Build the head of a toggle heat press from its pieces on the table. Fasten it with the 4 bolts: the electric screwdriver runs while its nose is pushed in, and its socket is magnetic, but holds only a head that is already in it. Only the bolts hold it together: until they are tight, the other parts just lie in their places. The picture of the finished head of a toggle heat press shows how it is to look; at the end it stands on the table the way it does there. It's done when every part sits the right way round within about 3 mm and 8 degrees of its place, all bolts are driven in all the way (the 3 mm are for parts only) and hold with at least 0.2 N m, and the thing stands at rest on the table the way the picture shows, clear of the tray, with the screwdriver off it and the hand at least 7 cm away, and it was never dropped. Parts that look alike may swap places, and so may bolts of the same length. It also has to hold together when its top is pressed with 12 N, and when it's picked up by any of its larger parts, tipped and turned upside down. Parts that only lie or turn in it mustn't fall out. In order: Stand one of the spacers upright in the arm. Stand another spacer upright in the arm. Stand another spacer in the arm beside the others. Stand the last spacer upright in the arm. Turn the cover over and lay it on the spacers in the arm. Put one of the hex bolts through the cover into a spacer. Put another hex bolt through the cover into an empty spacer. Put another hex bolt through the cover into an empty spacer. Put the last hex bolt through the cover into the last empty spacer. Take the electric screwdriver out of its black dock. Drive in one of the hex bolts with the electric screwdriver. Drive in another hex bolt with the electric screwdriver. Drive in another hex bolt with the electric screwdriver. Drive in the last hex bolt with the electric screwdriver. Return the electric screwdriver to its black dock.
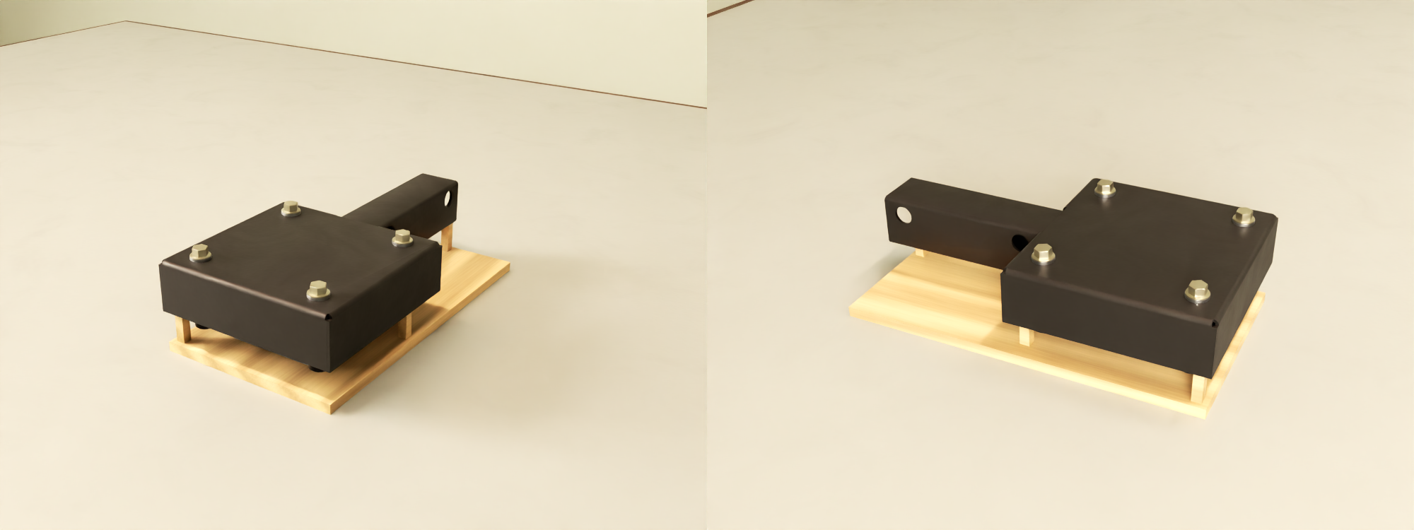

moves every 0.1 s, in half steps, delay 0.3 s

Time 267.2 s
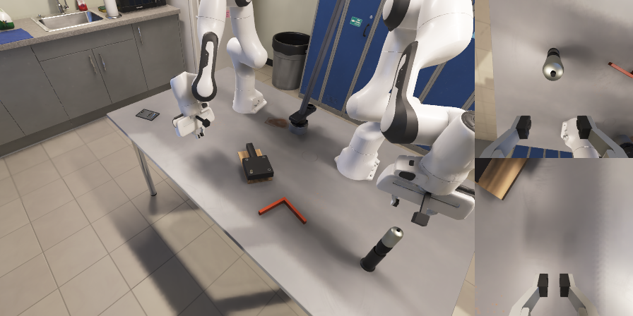C544 R459690480527592472428500430013e492556553 L622645349500600500414500551056e640547458

R418510572522530514500
R417510573523530513500
R418510575523530510500
R420508573523530510500
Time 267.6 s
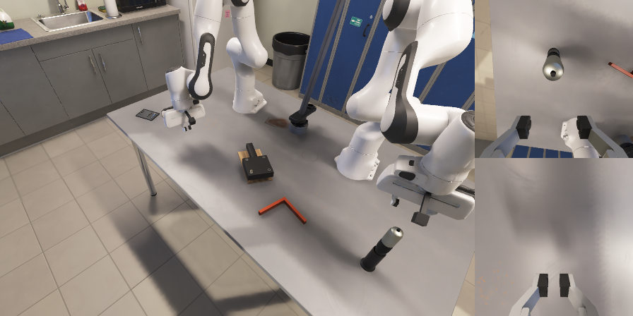C544 R442692496511598482415500448013e490555555 L622645349500600500414500551056e640547458

R420506573525530508500
R423506576526530507500
R423508576526530507500
R421508575524530505500e482524463
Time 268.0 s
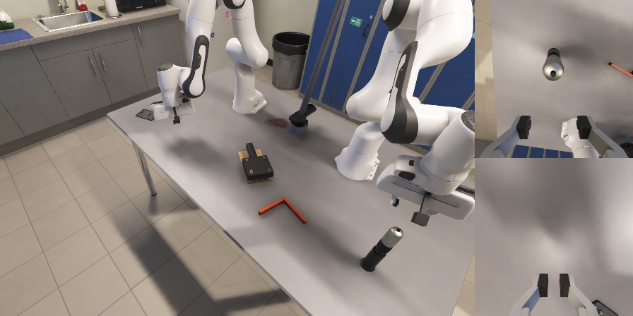C544 R424694512501600497405500469013e486557555 L622645349500600500414500551056e640547458

R418506572526530504500e485534444
R417504571526530501500e484544430
R417506571527530500500e481558425
R418508572527530500500e476570421
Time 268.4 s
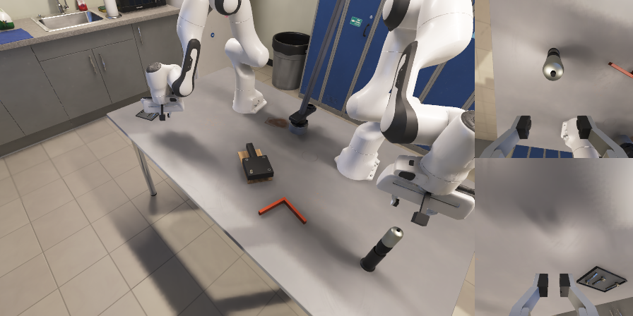C544 R408696528499599516400500491013e482560550 L622645349500600500414500551056e640547458

R424510572525528498500e472580425
R429508566524526497500e469584435
R444506552518522497500e473578449
R463504534513514498500e482560463
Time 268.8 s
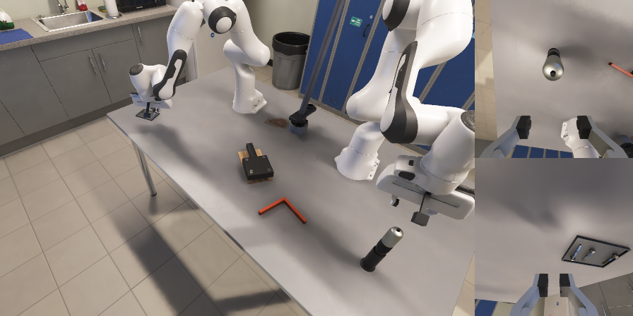C544 R391697544505594533401501514013e477572536 L622645349500600500414500551056e640547458

R480502517508506499500
R490502505
hold
R500502500500500500500
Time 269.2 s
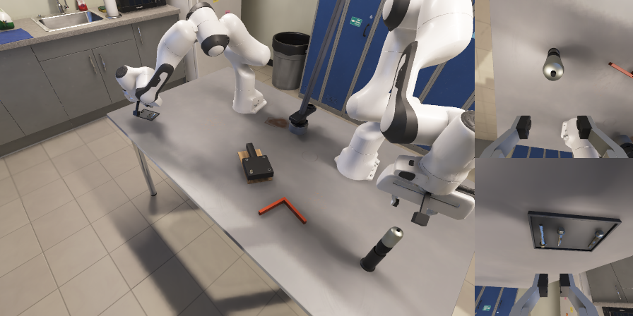C544 R379698555514589543405500530013e472587526 L622645349500600500414500551056e640547458

hold
hold
hold
hold
hold
